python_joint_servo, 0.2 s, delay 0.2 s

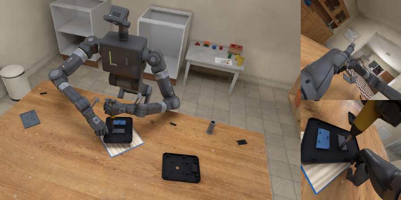R joints 72 21 -80 84 81 -53 -18, 495 38 59, 0 1 -100, 25 97 1, 4, tips 18 34 107, 18 61 108, 6 43 74, -10 41 66, -21 39 60. L joints 19 32 -22 114 116 -34 17, 420 37 267, -24 -97 11, -96 21 -20, 0, tips 66 -95 80, 21 -39 75, 5 -37 74, -11 -38 74, -29 -45 74. Torso joints 261. Base. Camera 1317 509 1126, -75 -17 -65, -28 96 7
right.servo_j([1.255, 0.372, -1.403, 1.466, 1.409, -0.929, -0.320])
right.gripper.move(0.004)
right.move_thumb(0.018, 0.034, 0.107)
right.move_index(0.018, 0.061, 0.108)
right.move_middle(0.006, 0.043, 0.074)
right.move_ring(-0.010, 0.041, 0.066)
right.move_little(-0.021, 0.039, 0.060)
left.servo_j([0.334, 0.555, -0.383, 1.983, 2.028, -0.593, 0.289])
left.gripper.move(0.000)
left.move_thumb(0.066, -0.095, 0.080)
left.move_index(0.021, -0.039, 0.075)
left.move_middle(0.005, -0.037, 0.074)
left.move_ring(-0.011, -0.038, 0.074)
left.move_little(-0.029, -0.045, 0.074)
torso.move(0.261)
base.move(0.000, 0.000, 0.000)

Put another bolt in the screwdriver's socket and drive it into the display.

right.servo_j([1.256, 0.369, -1.404, 1.463, 1.409, -0.931, -0.318])
right.move_index(0.017, 0.063, 0.110)
right.move_ring(-0.010, 0.041, 0.065)
left.servo_j([0.327, 0.549, -0.380, 1.975, 2.033, -0.599, 0.277])
left.move_thumb(0.065, -0.096, 0.080)
left.move_index(0.022, -0.040, 0.071)
left.move_middle(0.005, -0.039, 0.069)
left.move_ring(-0.011, -0.039, 0.070)
left.move_little(-0.029, -0.045, 0.072)
